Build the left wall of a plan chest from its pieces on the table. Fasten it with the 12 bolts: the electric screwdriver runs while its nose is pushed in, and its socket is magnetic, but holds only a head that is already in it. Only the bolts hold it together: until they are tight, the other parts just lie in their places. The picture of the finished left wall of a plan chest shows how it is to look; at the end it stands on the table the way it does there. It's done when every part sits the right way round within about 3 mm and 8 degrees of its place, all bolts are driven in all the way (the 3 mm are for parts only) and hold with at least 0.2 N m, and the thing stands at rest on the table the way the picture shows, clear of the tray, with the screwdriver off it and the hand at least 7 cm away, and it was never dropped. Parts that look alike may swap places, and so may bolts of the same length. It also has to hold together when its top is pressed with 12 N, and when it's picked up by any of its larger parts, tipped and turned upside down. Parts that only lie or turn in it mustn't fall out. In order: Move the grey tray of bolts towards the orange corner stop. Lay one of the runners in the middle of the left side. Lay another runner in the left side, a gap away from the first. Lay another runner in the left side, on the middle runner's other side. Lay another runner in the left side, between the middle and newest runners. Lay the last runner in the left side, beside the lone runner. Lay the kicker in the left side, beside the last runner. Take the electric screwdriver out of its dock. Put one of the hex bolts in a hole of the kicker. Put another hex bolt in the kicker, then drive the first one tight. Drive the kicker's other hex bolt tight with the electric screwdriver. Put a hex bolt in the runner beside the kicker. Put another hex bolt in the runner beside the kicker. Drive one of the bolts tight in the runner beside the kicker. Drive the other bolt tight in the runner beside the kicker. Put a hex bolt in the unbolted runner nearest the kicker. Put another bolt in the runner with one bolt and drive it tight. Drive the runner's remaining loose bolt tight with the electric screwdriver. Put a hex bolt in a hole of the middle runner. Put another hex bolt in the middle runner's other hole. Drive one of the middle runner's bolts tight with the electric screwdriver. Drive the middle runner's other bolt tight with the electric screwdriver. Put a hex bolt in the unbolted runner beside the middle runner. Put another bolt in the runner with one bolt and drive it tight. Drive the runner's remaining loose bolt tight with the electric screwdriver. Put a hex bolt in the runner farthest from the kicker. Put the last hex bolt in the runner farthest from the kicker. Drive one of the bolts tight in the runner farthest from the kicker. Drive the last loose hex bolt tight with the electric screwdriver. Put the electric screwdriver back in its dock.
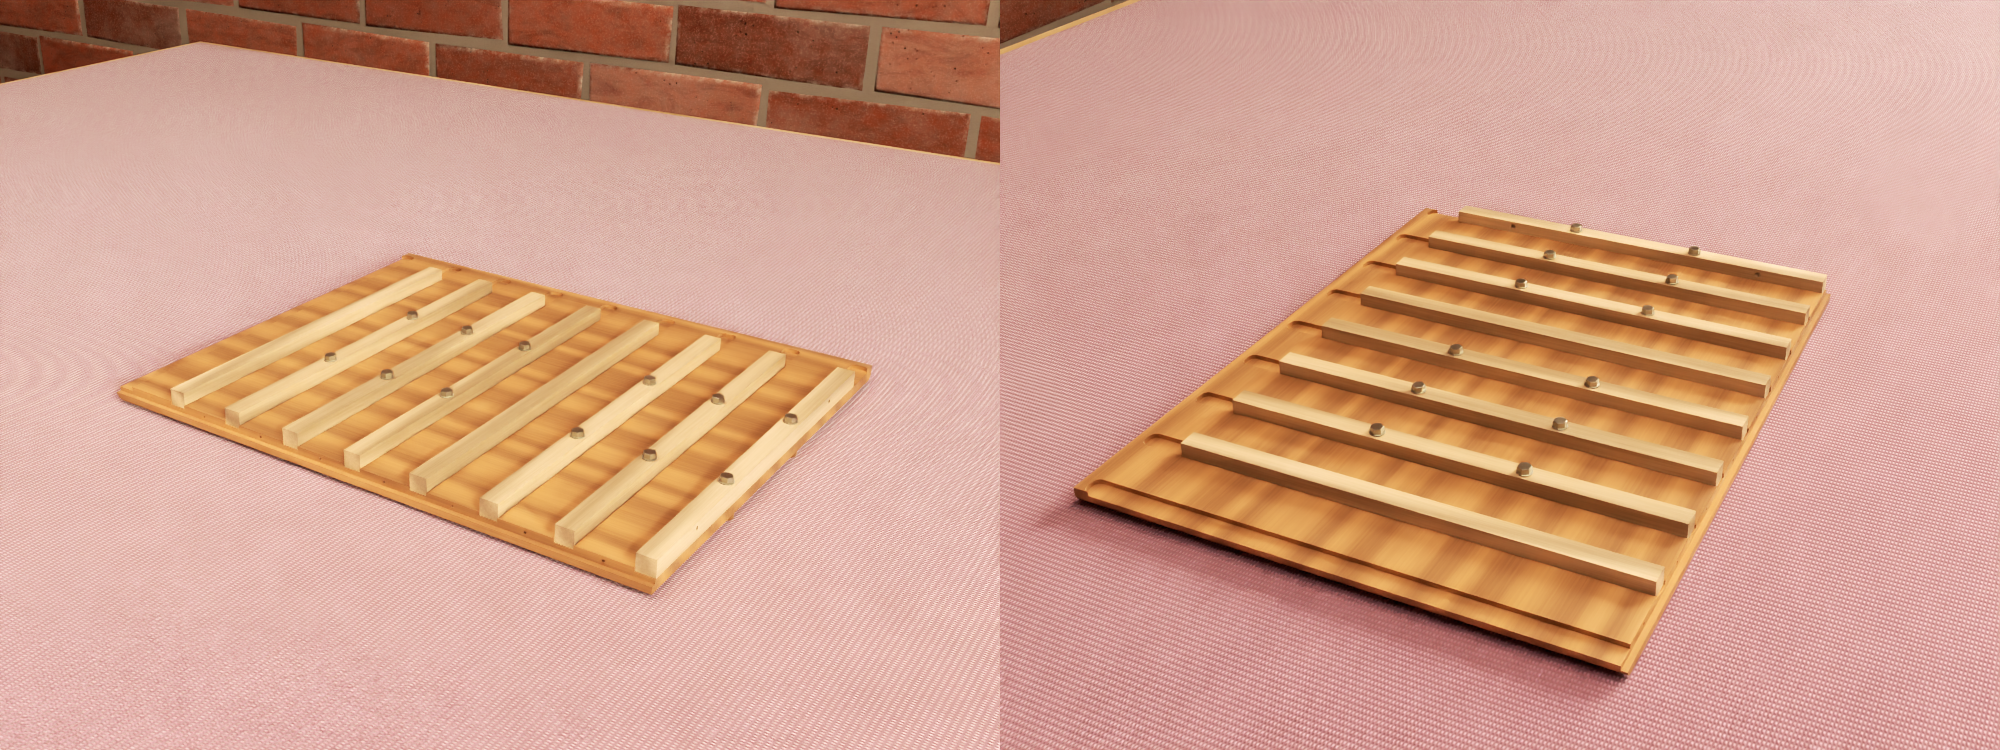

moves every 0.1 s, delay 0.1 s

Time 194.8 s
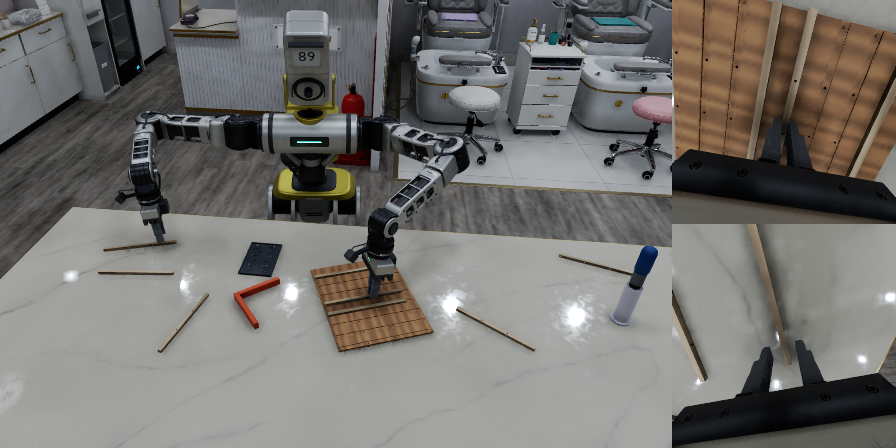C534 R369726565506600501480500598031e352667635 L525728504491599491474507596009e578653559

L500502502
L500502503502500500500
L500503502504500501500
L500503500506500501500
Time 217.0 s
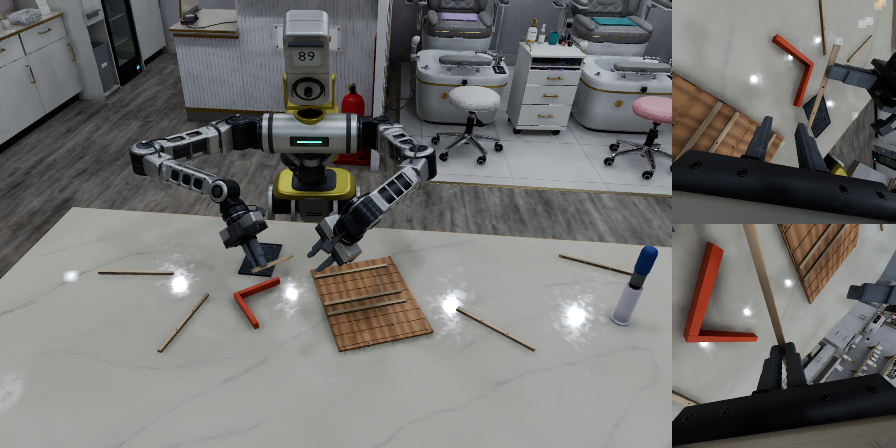C534 R460701496546562437575434490008e372663567 L488697499446581522446447566032e555653549

R533501483501513481500
R524503487501510485500
R516501491501507490500
R509500495501505494500
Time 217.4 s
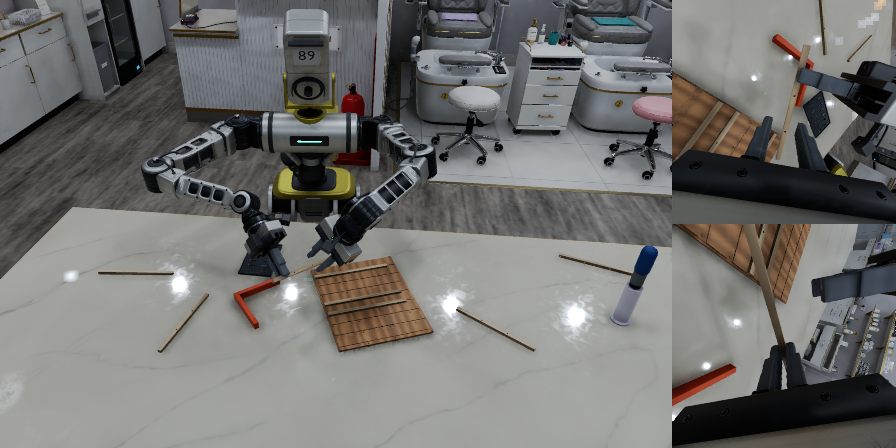C534 R472702490549553430555419478008e380671561 L488697499446581522446447566032e555652549

R504500498
hold
hold
hold
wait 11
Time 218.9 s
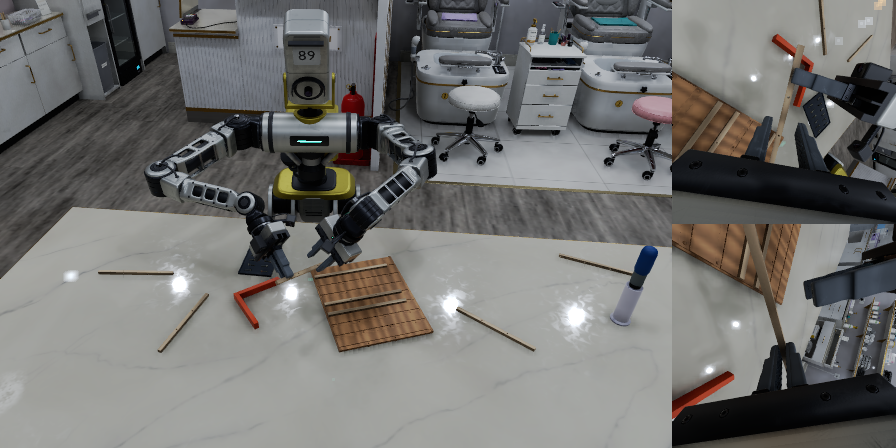C534 R473702489548552430553418476008e381672560 L488696499446581522446447566032e555652549

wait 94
L500501500
L497503500
L494507501
L492512503
L491514504
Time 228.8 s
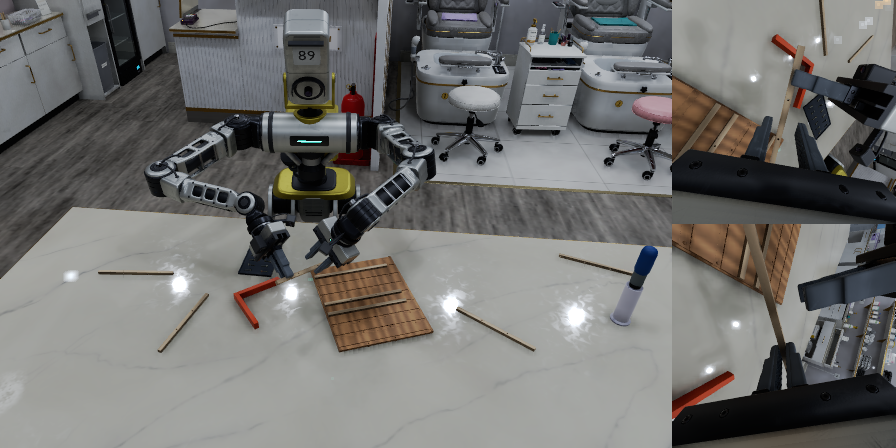C534 R473702489548552430553418476008e381672560 L486699499446581522446447566032e555654548

L491513504
L492510504
L496507502
L499504501501501501468
